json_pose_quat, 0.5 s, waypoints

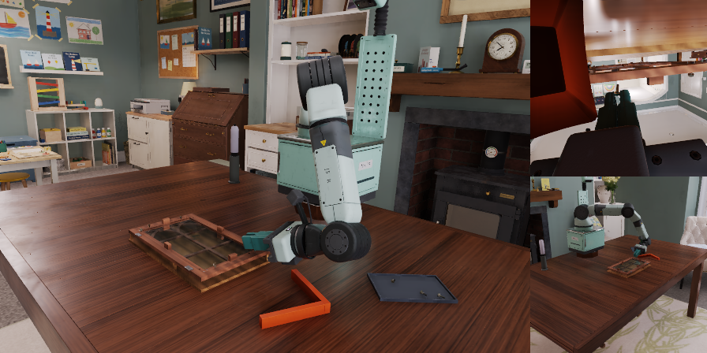R 435 114 62, 16 -95 -27, 98 19 -9, 6. Camera 949 649 395, -70 -67 -25, -70 71 3
{"arm": {"position": [0.435, 0.114, 0.062], "rotation": [0.440, 0.486, 0.632, -0.413], "gripper": 0.006}}

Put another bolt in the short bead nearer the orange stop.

{"arm": {"position": [0.434, 0.115, 0.058], "rotation": [0.440, 0.486, 0.633, -0.412], "gripper": 0.000}}
